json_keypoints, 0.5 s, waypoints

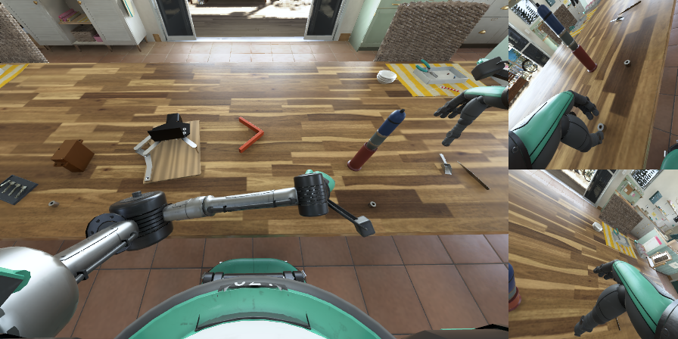R 472 -512 192, 0 0 -100, 91 -42 0, 96, tips 15 -12 123, 21 106 124, 4 106 125, -13 107 122, -28 104 102. L 331 -180 42, 0 0 -100, -77 64 0, 30, tips 15 -25 124, 24 -70 126, 7 -69 126, -10 -40 66, -22 -39 59. Base. Head -1 49. Camera 137 -1 507, 54 -1 -84, -1 -100 0
{"right": {"points": [472.0, -511.5, 311.8, 419.4, -487.9, 191.6, 524.9, -536.2, 192.0], "thumb": [15.0, -12.0, 123.1], "index": [21.1, 105.7, 124.2], "middle": [4.0, 106.2, 125.3], "ring": [-12.5, 106.7, 121.6], "little": [-28.2, 104.4, 102.2]}, "left": {"points": [330.7, -179.8, 161.7, 311.8, -164.4, 41.6, 350.1, -196.1, 41.8], "thumb": [14.8, -24.7, 124.4], "index": [23.8, -69.6, 125.7], "middle": [6.7, -69.4, 125.8], "ring": [-9.7, -40.0, 65.9], "little": [-21.7, -39.1, 59.4]}, "base": [0.0, 0.0, 0.000], "head": [-0.013, 0.854]}

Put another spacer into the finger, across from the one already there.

{"right": {"points": [472.1, -511.4, 311.8, 419.5, -487.9, 191.6, 525.0, -536.1, 191.9]}, "left": {"points": [330.3, -177.5, 137.2, 311.6, -161.7, 17.1, 349.6, -193.8, 17.2], "thumb": [14.9, -24.5, 124.4], "index": [23.7, -69.6, 125.7], "middle": [6.7, -68.8, 125.8], "little": [-20.8, -39.5, 59.8]}, "base": [0.0, -0.2, 0.000]}
